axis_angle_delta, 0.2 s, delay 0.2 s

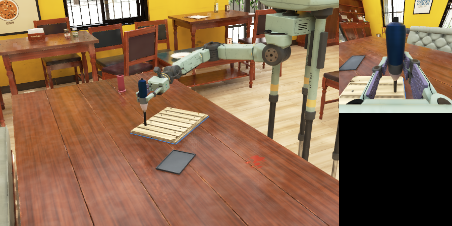R 929 -13 153, 81 55 -18, 56 -83 1, 37. Base. Camera 1398 1373 690, -36 -85 -39, -91 41 -5

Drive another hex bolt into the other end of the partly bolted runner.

position: 0.1 0.1 -0.5; rotation: -0.30 0.95 0.08 0.5; gripper: 2.0
